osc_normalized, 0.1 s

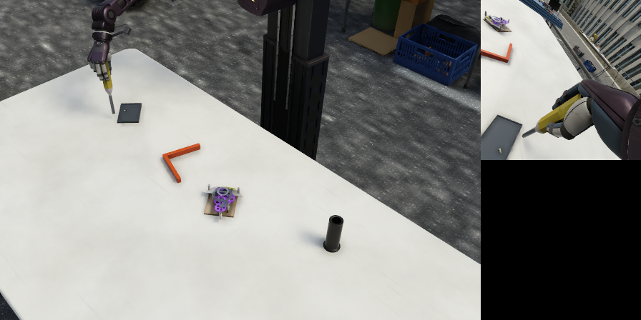R 575 -188 185, 3 7 -100, 71 70 7, 22, tips 14 14 104, 20 47 105, 6 49 105, -8 36 47, -18 35 43. Base. Camera 1107 1311 1164, -44 -60 -66, -81 59 1

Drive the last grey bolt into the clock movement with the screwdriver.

[-0.005, 0.000, 0.001, 0.000, 0.000, 0.000, 0.83, 0.000, 0.000, 0.000, 0.000, 0.000, 0.000, 0.000, 0.000, 0.000, 0.000, 0.000, 0.000, 0.000, 0.000, 0.000, 0.000, 0.000, 0.000]
